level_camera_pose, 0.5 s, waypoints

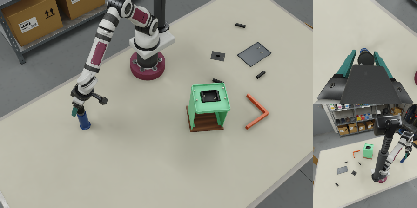R -314 1229 773, -32 94 13, 38 0 92, 56. Camera 2135, 0 84 54, 100 0 0
R422807443468594513538500592056

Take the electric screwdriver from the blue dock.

R422807443468594513538500592000
